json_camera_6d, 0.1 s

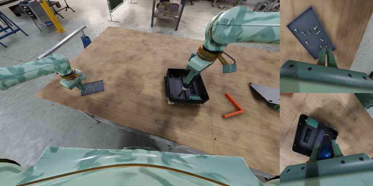R 235 -65 430, 0 54 84, -81 49 -31, 35. L -371 -26 601, 0 53 85, -44 76 -48, 7. Base. Head 3 58. Camera 532, 0 -53 -85
{"right": {"position": [0.235, -0.065, 0.430], "rotation": [0.581, 0.683, -0.442, -0.814, 0.491, -0.311], "gripper": 0.035}, "left": {"position": [-0.371, -0.026, 0.601], "rotation": [0.898, 0.374, -0.233, -0.440, 0.761, -0.477], "gripper": 0.007}, "base": [0.000, 0.000, 0.000], "head": [0.046, 1.011]}

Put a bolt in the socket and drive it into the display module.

{"right": {"position": [0.235, -0.066, 0.430], "rotation": [0.581, 0.683, -0.442, -0.814, 0.491, -0.311], "gripper": 0.025}, "left": {"position": [-0.371, -0.026, 0.601], "rotation": [0.898, 0.374, -0.233, -0.440, 0.761, -0.477], "gripper": 0.009}, "base": [0.000, 0.000, 0.000], "head": [0.045, 1.010]}
